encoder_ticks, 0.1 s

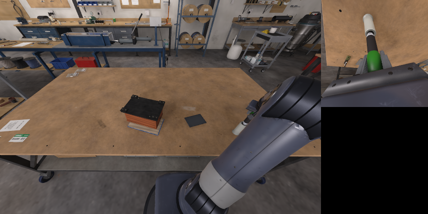R joints 48 31 82 5 37 -8, 450 -415 199, 37 -33 -87, 68 74 1, 35. Torso joints 430. Base. Head 0 45. Camera 22 152 698, 70 0 -71, 0 -100 0
2593,2398,2986,2101,2468,1956,35,430,0,0,2048,2048,2565

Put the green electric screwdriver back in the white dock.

2593,2403,2989,2102,2460,1954,0,430,0,0,2048,2048,2564
